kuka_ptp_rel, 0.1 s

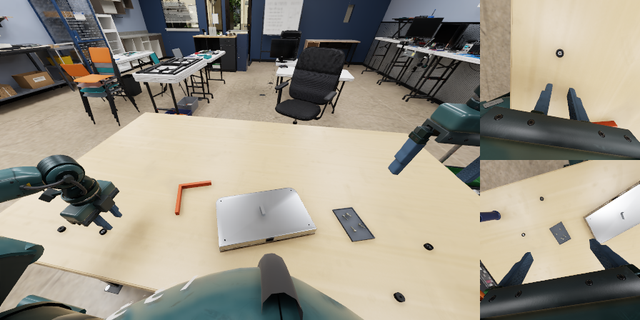R joints -20 129 29 110 -54 81 -146, 391 -309 312, 0 0 -100, 0 100 0, 110. L joints 73 99 -93 122 -98 72 114, 289 440 73, 0 -1 -100, 100 1 0, 30. Torso joints 353. Base. Head 10 41. Camera 112 15 529, 74 13 -66, 17 -98 0

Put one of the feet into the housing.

R: PTP_REL {A1 -0.05, A2 -0.01, A3 -0.02, A4 0.00, A5 -0.03, A6 -0.05, A7 -0.01}
L: PTP_REL {A1 -0.74, A2 0.98, A3 -0.55, A4 -2.10, A5 0.51, A6 -1.55, A7 -0.84}
